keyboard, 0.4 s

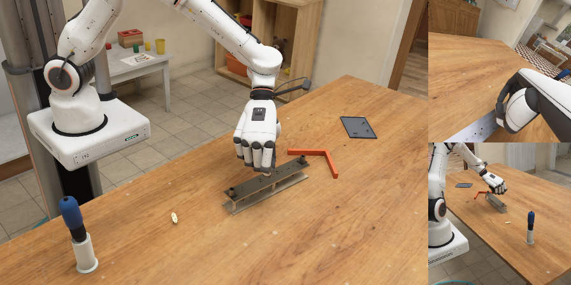R 158 626 812, 15 98 -11, -32 -5 -95, 0, tips 25 56 154, 27 77 156, 9 62 97, -14 58 86, -30 57 78. Base. Camera 717, 1 55 84, 100 -1 0

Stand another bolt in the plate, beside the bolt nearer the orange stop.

> d5 f3 w13 i2 q16 j2
